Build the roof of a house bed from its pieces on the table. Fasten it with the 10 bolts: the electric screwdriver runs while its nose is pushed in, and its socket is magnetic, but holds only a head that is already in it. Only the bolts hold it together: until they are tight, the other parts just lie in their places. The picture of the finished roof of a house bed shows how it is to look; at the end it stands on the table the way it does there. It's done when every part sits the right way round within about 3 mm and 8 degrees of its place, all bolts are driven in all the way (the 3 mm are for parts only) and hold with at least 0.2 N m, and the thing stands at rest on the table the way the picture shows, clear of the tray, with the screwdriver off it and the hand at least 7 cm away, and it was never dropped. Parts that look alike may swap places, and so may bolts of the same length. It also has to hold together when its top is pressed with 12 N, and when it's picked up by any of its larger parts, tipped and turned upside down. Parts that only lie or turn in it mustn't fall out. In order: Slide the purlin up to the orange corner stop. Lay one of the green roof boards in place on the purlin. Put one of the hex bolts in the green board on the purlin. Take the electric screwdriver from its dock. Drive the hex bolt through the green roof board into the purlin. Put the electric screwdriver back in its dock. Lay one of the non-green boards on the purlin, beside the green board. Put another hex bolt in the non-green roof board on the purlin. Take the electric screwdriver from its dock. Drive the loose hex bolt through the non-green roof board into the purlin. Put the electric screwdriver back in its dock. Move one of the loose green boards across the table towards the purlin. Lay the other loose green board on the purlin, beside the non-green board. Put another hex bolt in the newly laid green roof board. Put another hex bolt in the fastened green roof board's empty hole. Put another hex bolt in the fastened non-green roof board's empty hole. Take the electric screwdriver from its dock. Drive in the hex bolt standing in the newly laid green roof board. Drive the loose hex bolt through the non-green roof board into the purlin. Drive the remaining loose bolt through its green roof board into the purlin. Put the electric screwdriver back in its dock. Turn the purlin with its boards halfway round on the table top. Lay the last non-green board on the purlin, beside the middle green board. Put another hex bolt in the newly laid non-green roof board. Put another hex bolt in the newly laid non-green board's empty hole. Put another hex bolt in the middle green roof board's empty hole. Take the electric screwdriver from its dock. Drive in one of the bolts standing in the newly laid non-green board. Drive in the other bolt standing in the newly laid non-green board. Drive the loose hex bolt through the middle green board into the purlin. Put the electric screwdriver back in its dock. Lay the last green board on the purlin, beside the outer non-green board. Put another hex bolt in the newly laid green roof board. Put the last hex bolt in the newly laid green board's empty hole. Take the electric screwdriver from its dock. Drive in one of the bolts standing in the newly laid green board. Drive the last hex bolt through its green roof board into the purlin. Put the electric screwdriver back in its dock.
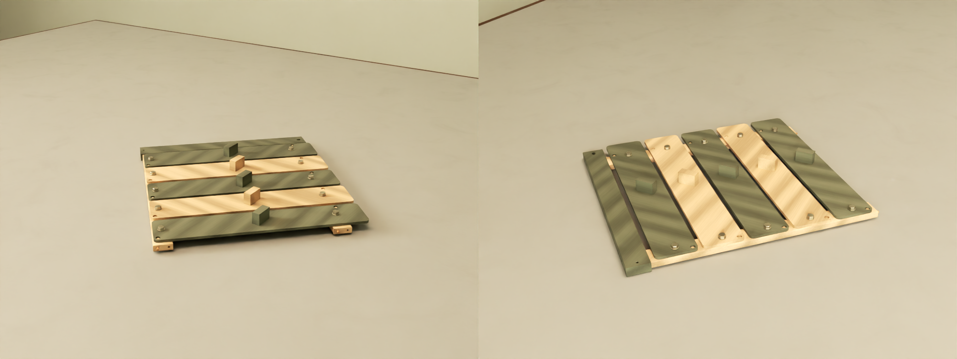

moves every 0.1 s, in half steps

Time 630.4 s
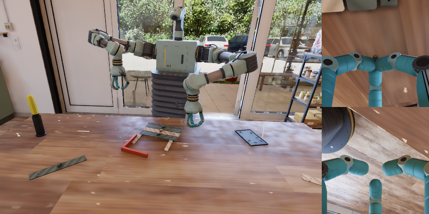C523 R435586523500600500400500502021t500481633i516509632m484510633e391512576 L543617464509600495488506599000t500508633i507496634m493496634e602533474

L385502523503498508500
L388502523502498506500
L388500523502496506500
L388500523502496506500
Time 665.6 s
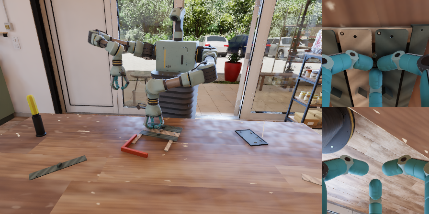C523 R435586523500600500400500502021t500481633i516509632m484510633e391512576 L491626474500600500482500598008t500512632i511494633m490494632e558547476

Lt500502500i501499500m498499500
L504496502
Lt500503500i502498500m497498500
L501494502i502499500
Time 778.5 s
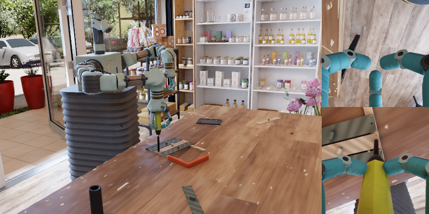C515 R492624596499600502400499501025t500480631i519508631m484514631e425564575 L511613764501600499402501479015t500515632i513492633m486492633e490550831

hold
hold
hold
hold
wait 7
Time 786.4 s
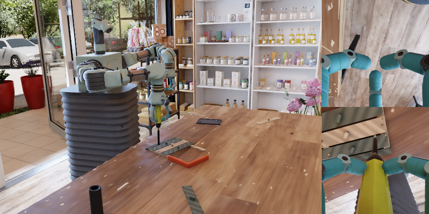C515 R492618604497600503400497501025t500479632i518508632m484512632e428561576 L511613764501600499402501479015t500515632i513492633m486492633e490550831

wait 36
R497496501
R498500499498500499500
R499504497
R499506497499500497500
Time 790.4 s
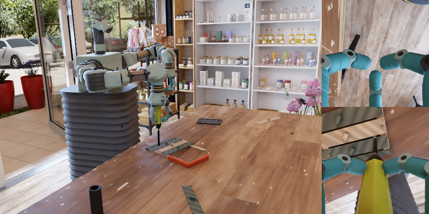C515 R492619604498600502400498501025t500479632i518508632m484513632e428562576 L511613764501600499402501479015t500515632i513492633m486492633e490550831

R499504497
R498504499
R497504501
R497504501
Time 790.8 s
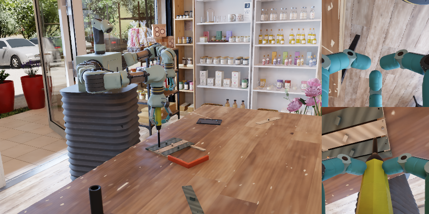C515 R492621603499600503400499501025t500479632i518508632m484513632e428563576 L511613764501600499402501479015t500515632i513492633m486492633e490550831

R499504502
R499504502
R499506502
R497506501
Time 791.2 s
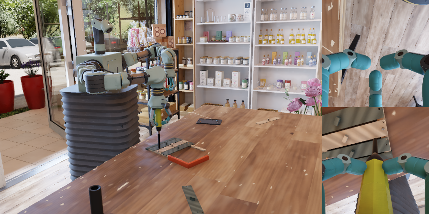C515 R493623603499600503400499501025t500479632i518508632m484513632e428563576 L511613764501600499402501479015t500515632i513492633m486492633e490550831

R497506501
R497506501
Ri488492492
R498506499
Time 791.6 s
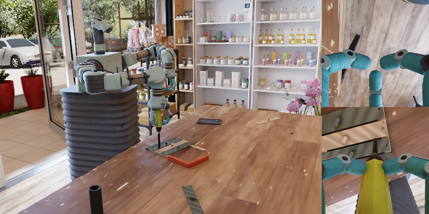C515 R493623604499600502400499501025t500479632i518508632m484513632e428564576 L511613764501600499402501479015t500515632i513492633m486492633e490550831

hold
hold
hold
R497506501
hold
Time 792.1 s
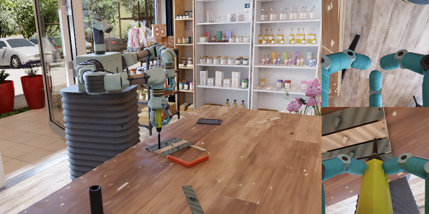C515 R493623603499600503400499501025t500479632i519508632m484513632e428564576 L511613764501600499402501479015t500515632i513492633m486492633e490550831

hold
R497506501
hold
R496506500
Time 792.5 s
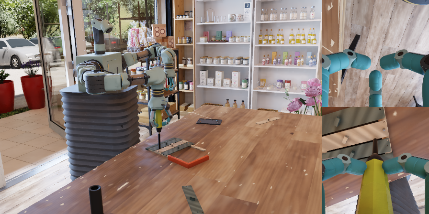C515 R493624604499600503400499501025t500479632i519508632m484513632e428564576 L511613764501600499402501479015t500515632i513492633m486492633e490550831

R494506499
hold
R496508500
hold
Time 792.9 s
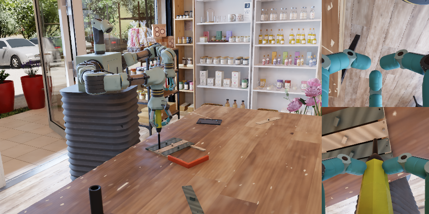C515 R493624604499600503400499501025t500479632i519508632m484513631e428564576 L511613764501600499402501479015t500515632i513492633m486492633e490550831

hold
R498506499
hold
Rm512491491
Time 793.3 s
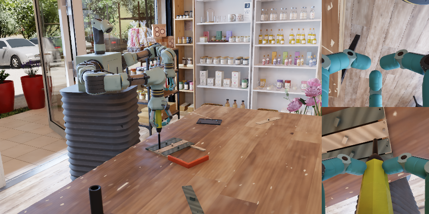C515 R493624604499600503400499501025t500479632i519508632m484513631e428564576 L511613764501600499402501479015t500515632i513492633m486492633e490550831

hold
Re504522502
hold
R496502500
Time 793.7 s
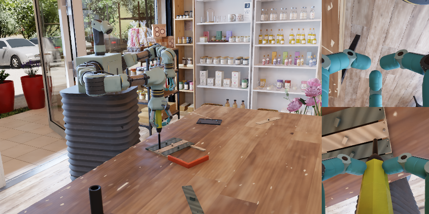C515 R493624604499600503400499501025t500479632i519507632m484513631e428567576 L511614764501600499402501479015t500515632i513492633m486492633e490552831

R496492500
R496488500m511490491
R496482500
R497476501
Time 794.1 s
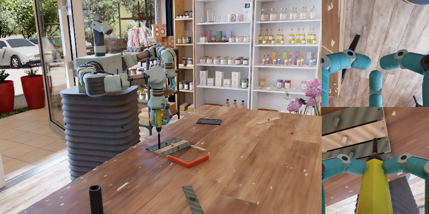C515 R493623603499600503400499501025t500478632i518508632m484512632e428566576 L511613764501600499402501479015t500515632i513492633m486492633e490552831

R497472501m512491491
R495478502
R490484502
R477488501
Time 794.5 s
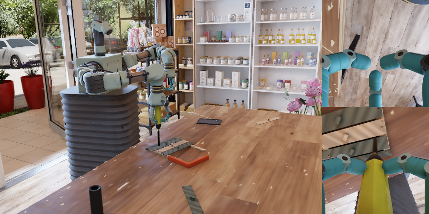C515 R492619603499600503400499501025t500478632i518508632m484512632e427564576 L511613764501600499402501479015t500515632i513492633m486492633e490552831

R466488500
R460492499
R464494499
R475498500499502502500
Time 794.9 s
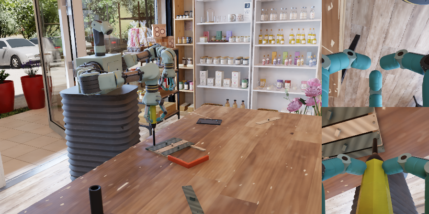C515 R486618603499600503400499501025t500478632i518508632m484512632e422564574 L511613764501600499402501479015t500515632i513492633m486492633e490552831

R487498502
hold
R497496501
hold
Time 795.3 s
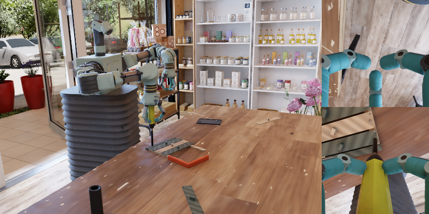C515 R484618603498600502400498502025t500478632i518508632m484512632e421564574 L511613764501600499402501479015t500515632i513492633m486492633e490552831

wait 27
Ri488491491
hold
hold
hold
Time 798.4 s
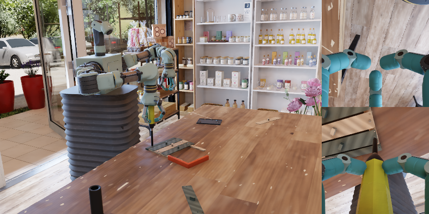C515 R484618603498600502400498502025t500478632i519507632m484512632e421564574 L511613764501600499402501479015t500515632i513492633m486492633e490552831

hold
hold
hold
hold
hold
Rm511490491
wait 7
R499500502
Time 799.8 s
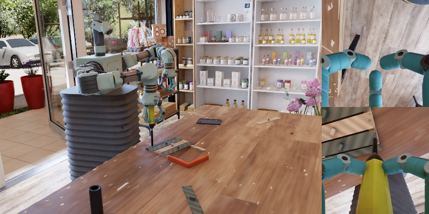C515 R484618603498600502400498502025t500478632i518507632m484512632e421564574 L511613764501600499402501479015t500515632i513492633m486492633e490552831

R499502502
R499502502
R500500500
hold
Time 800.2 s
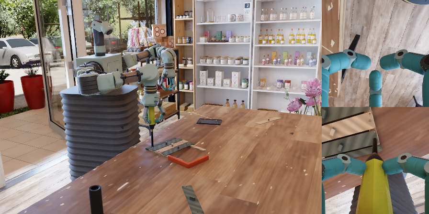C515 R484620603498600502400498502025t500478632i518507632m484512632e421565574 L511613764501600499402501479015t500515632i513492633m486492633e490552831

R499498502
R499498502
hold
hold
